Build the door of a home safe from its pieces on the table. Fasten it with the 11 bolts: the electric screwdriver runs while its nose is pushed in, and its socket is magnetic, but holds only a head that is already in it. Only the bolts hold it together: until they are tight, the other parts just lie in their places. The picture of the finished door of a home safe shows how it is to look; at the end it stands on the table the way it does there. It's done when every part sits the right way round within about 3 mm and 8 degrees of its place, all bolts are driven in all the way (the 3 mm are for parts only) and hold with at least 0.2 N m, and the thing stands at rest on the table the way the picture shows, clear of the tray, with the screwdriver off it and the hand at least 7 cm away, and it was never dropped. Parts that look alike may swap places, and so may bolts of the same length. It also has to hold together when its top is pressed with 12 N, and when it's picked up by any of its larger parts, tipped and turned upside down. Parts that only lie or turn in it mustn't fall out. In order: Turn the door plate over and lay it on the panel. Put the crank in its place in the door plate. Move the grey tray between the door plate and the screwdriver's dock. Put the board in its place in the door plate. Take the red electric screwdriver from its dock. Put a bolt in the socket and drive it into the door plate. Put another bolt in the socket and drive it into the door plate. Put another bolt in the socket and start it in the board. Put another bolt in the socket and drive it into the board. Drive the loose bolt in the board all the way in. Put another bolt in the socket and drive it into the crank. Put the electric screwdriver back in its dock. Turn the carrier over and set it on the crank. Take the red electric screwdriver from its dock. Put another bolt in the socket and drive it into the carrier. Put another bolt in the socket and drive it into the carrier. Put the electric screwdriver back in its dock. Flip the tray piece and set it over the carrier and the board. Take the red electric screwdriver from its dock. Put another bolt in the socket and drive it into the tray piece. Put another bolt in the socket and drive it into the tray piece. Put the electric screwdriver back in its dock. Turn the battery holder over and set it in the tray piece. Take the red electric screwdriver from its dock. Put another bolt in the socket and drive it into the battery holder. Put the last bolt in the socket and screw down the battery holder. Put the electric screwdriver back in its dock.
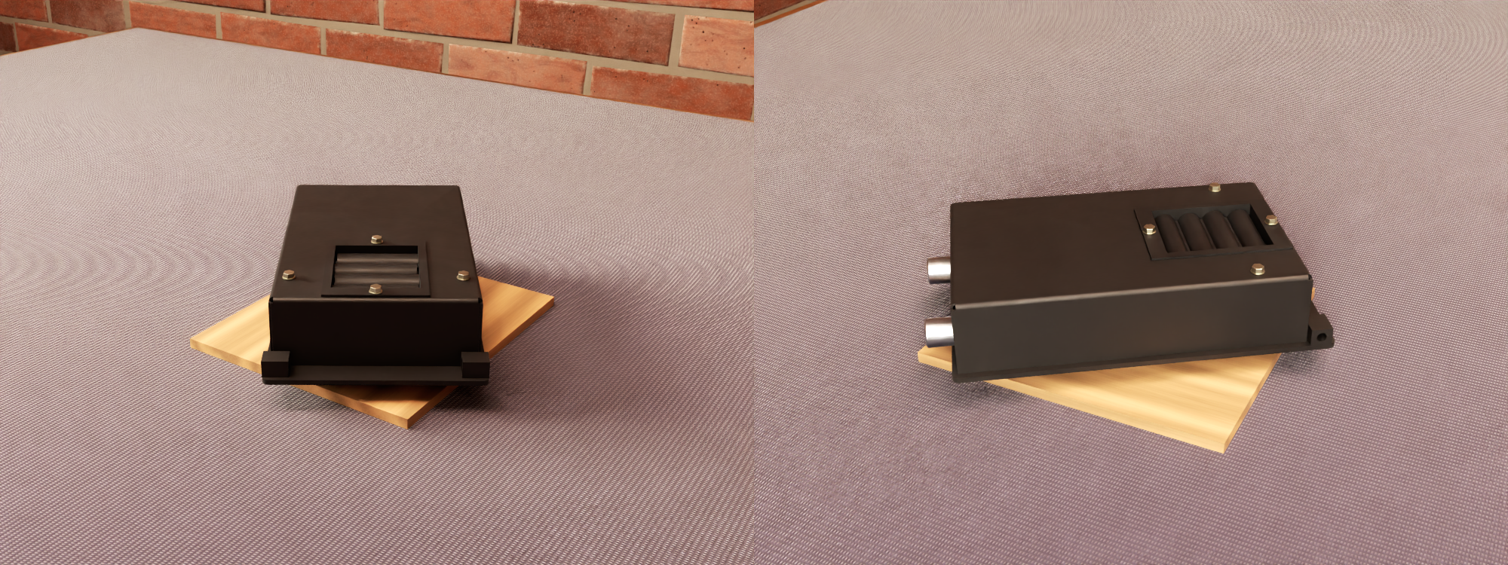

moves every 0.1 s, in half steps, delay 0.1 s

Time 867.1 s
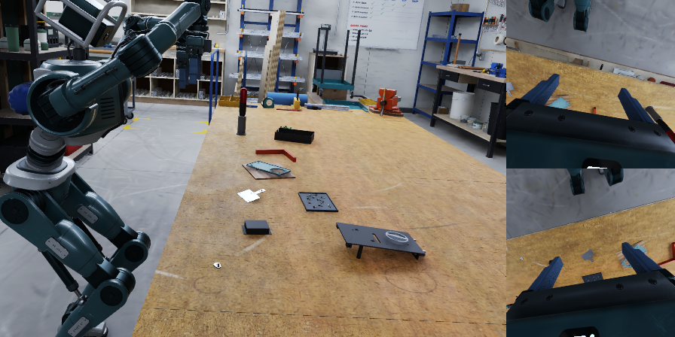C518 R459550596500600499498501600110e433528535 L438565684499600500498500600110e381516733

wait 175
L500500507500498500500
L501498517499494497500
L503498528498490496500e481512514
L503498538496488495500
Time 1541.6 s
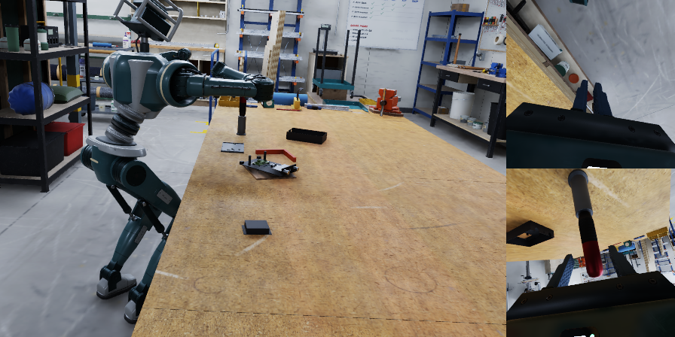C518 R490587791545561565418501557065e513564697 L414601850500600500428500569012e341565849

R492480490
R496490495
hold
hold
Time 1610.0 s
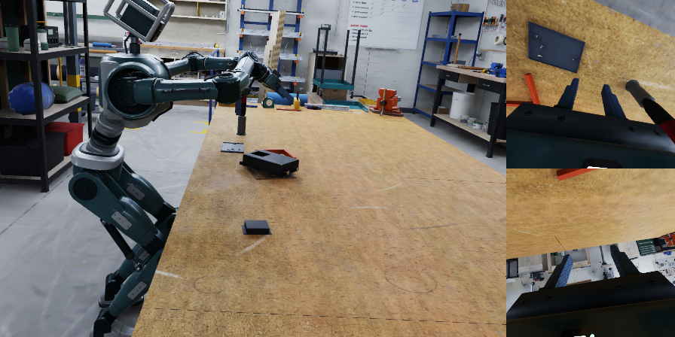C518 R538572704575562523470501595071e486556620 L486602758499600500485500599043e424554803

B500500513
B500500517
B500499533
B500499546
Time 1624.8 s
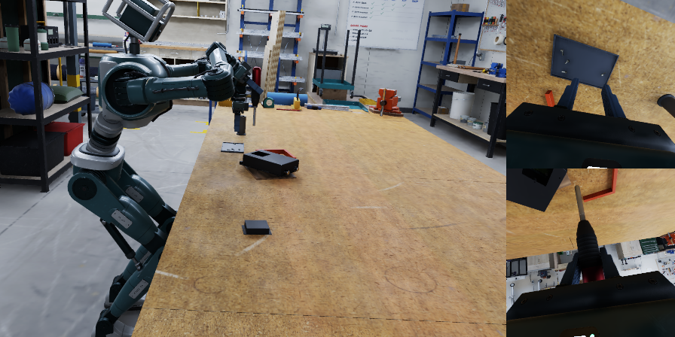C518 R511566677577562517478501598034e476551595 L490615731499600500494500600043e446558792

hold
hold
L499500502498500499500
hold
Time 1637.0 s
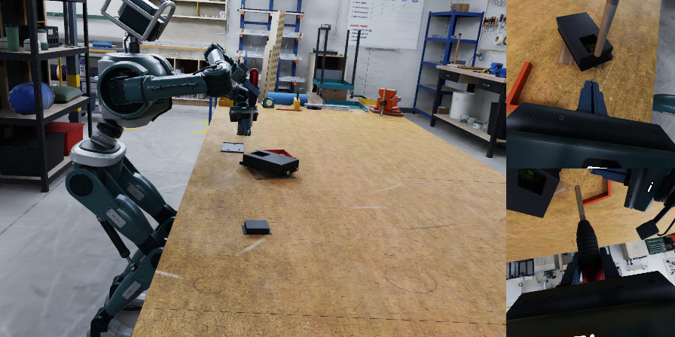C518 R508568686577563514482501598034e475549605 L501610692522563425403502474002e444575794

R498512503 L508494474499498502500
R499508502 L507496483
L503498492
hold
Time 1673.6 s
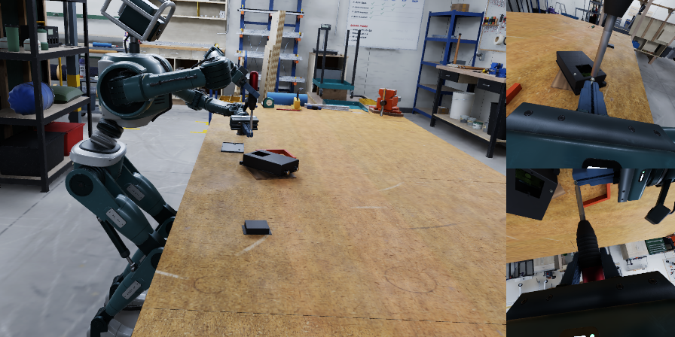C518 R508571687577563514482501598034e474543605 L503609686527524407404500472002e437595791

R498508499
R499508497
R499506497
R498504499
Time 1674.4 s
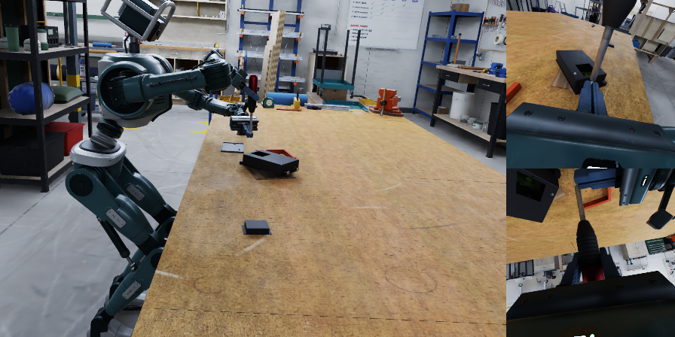C518 R508573687577562514482500598034e474545604 L503609686527525407404500472002e437595791

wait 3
R500506500
R500508500
R501510498
R500512500
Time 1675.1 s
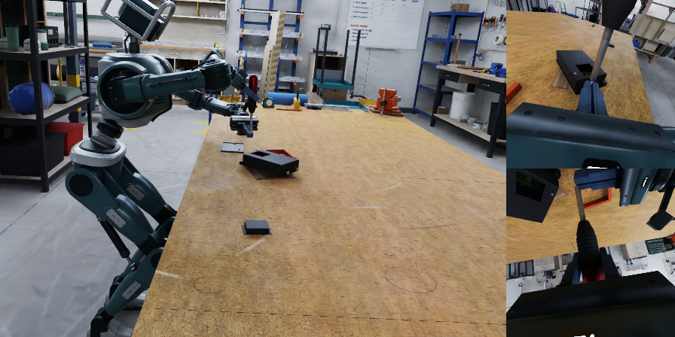C518 R508574687577562514482500598034e474545604 L503609686527525407404500472002e437595792

hold
hold
hold
hold
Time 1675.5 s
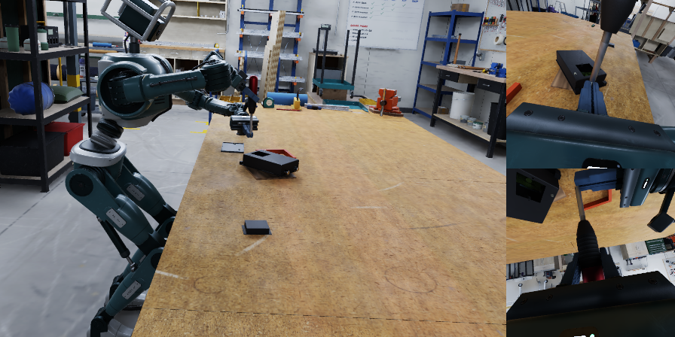C518 R508574687577562514482500598034e474545604 L503609686527525407404500472002e437595792

R500504500
hold
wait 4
L498498499498500499514
L498498499498500499510
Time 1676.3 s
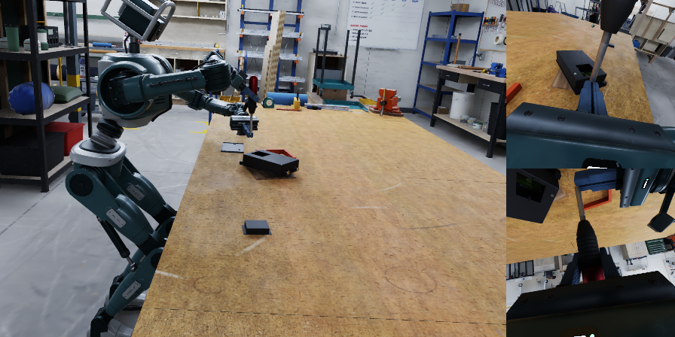C518 R508574687577562514482500598034e474545604 L504609686527525407404500472002e437595791

R497502501
hold
R500496500
hold
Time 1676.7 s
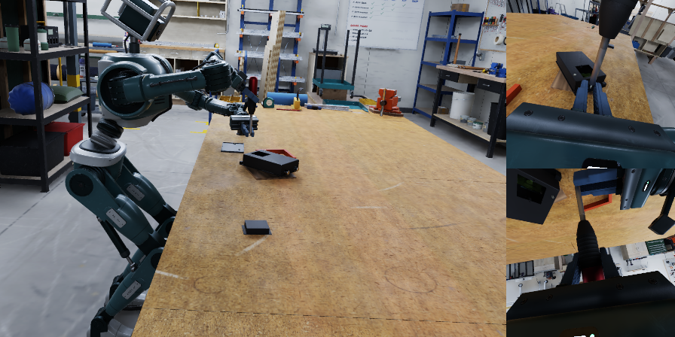C518 R508575687577563514482501598034e475546604 L503609686527524407404500472012e437595791

hold
R500496500
hold
hold
R497492501 L499498502497500501500
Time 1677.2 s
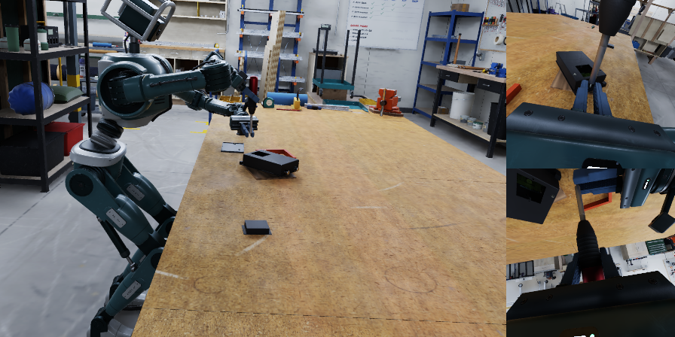C518 R508575687577563514482501598034e474545604 L503609686527524407404500472012e437595791

R498484499 L499498504496502499500
R498480492 L496496509493504500500
R501482477 L493494514487508498500
R502492453 L493490517482510498500
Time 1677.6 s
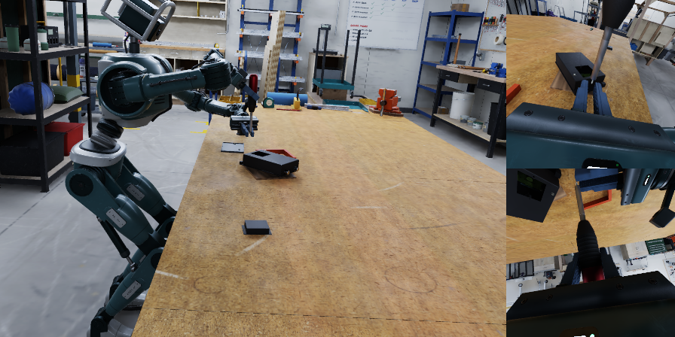C518 R508572686577563514482501598034e474544602 L503608687525519405403499474012e434599791

R503508427 L492490519481510497500
R502520410 L492490516482510498500
R500524406 L495492511487506498500
R499524411 L498494506492504497500
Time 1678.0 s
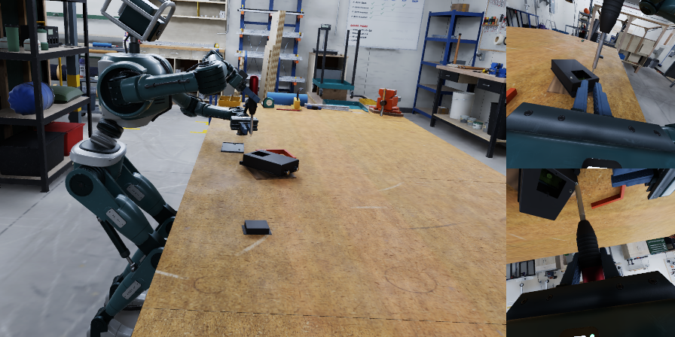C518 R509573672577562514481500598034e470547589 L501606691519507402402498481012e431604790

R498526417
R497528436
R499530458
R501526481
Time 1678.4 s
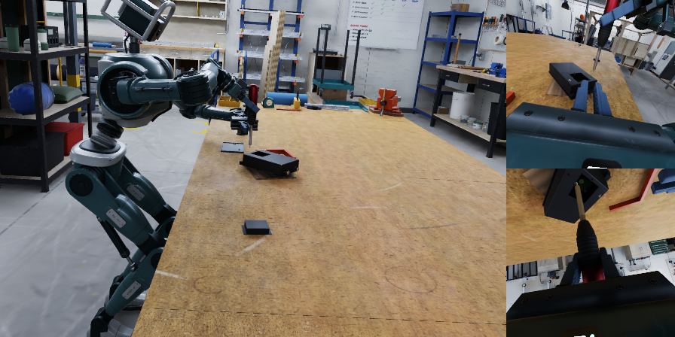C518 R508580654577563514482500598034e461552571 L501606692517504402401499483012e431605789

R501518496
R500506500
hold
hold
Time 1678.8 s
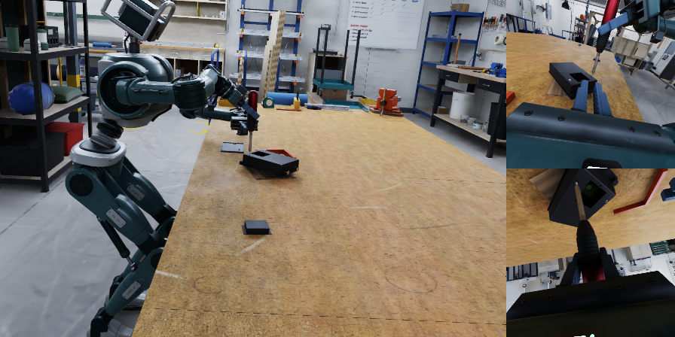C518 R509584652577563514482500598034e460555569 L501606692517504402401499483012e431605789

hold
hold
hold
hold
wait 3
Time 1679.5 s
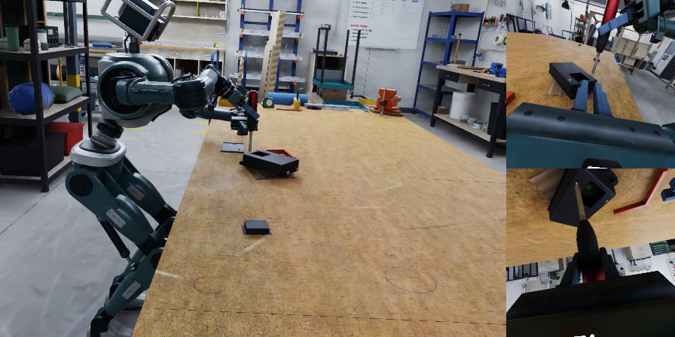C518 R509584652577563514482500598034e460555569 L501606692517504402401499483012e431605789

hold
hold
hold
hold
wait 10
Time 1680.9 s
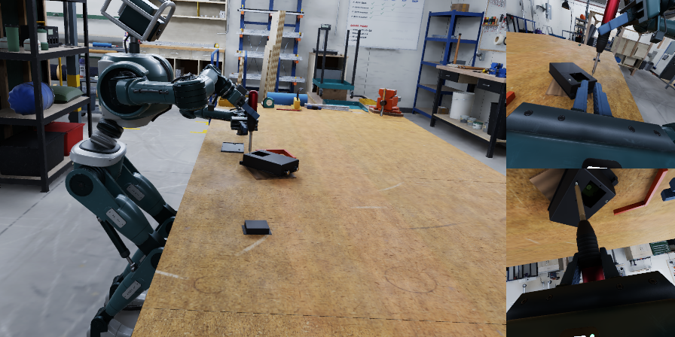C518 R509584652577563514482500598034e460555569 L501606692517504402401499483012e431605789

hold
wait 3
R499500502
R501504503
R501506503
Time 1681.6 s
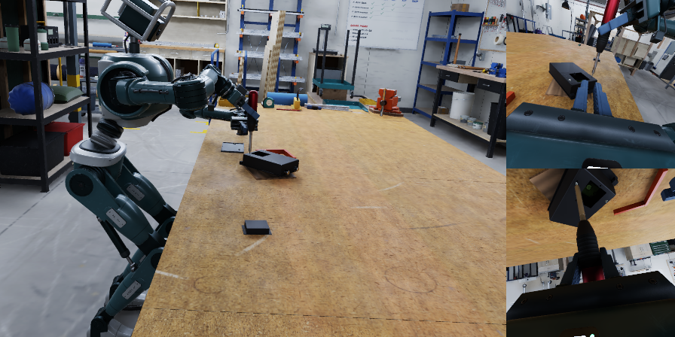C518 R509584652577563514482500598034e460555569 L501606692517504402401499483012e431605789

R502506501
R502506501
R500506500
R497506501
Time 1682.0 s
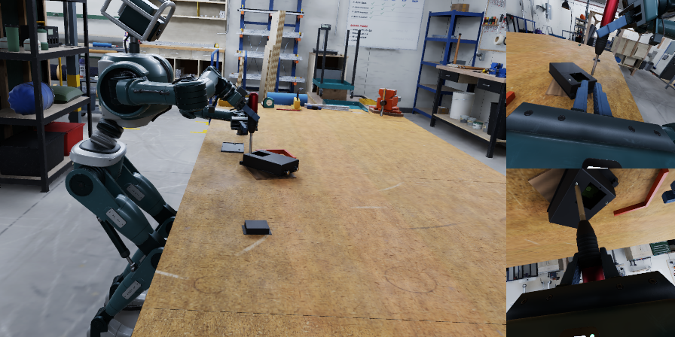C518 R509586652577563514482500598034e460556569 L501606692517504402401499483012e431605789

R497506501
R500506500
R500498500
hold
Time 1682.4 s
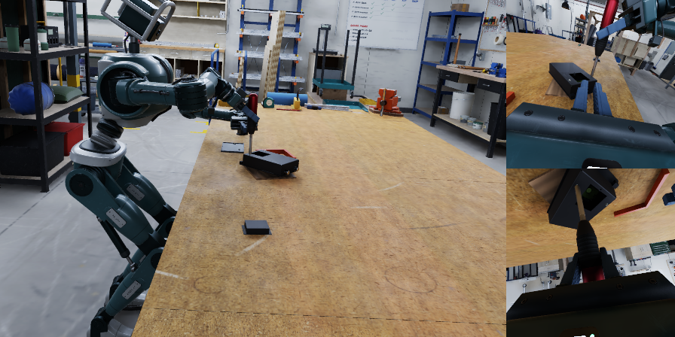C518 R509587652577562514482501598034e460556570 L501606692517504402401499483012e431605789

hold
hold
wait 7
R499500502
R498502503
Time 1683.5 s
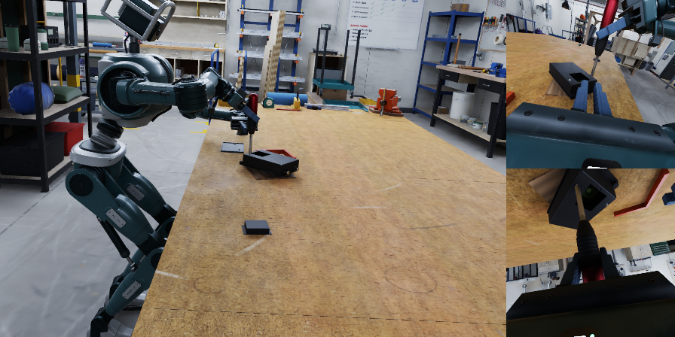C518 R509586652577563514482501598034e460556570 L501606692517504402401499483012e431605789

hold
R497504501
R498504499
R499504497
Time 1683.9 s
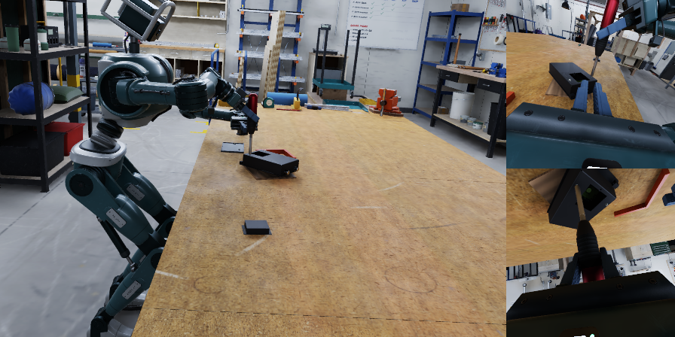C518 R509586653577562514482501598034e460556570 L501606692517504402401499483012e431605789

R501502498
R501502498
R503502499
hold
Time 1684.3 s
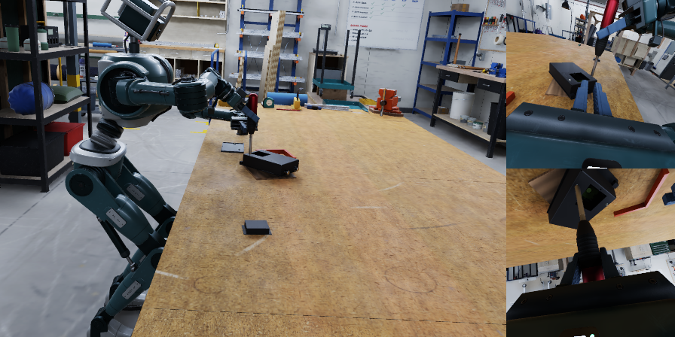C518 R509586652577562514482500598034e460556569 L501606692517504402401499483012e431605789

R502500501
R501500503
hold
R499500502
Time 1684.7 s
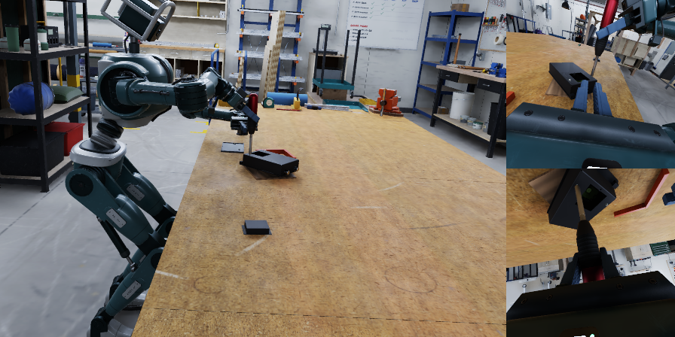C518 R509586652577563514482501598034e460556570 L501606692517504402401499483012e431605789

hold
R500500500
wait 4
Re503528499
hold
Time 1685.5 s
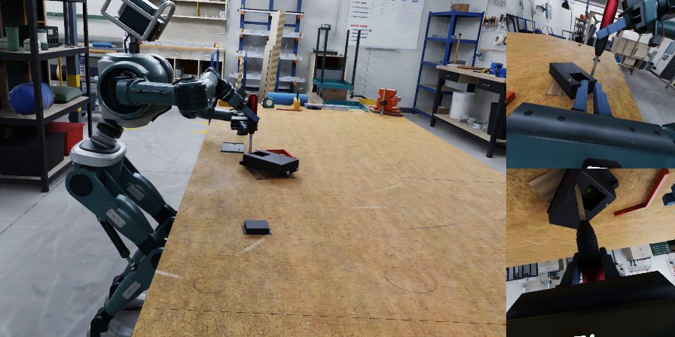C518 R509586653577563514482501598034e460556570 L501606692517504402401499483012e431605789

R500500500
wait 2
R500502500
R498506499
R498508499
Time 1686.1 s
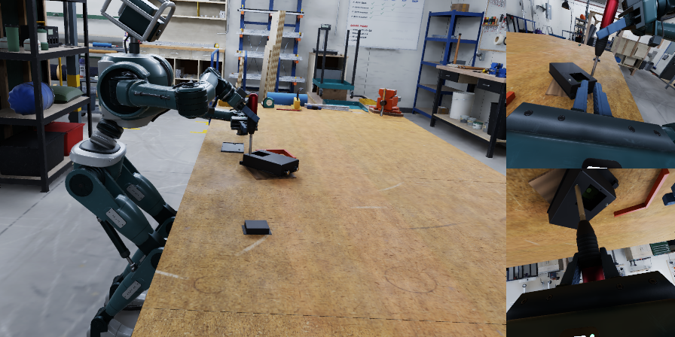C518 R509586652577563514482501598034e461560570 L501606692517504402401499483012e431605789

hold
R500508500
R500510500
hold
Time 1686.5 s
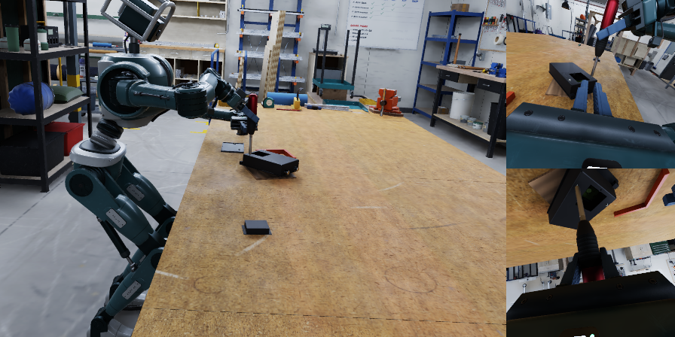C518 R509587652577562514482500598034e461560570 L501606692517504402401499483012e431605789

hold
R500510500
hold
hold
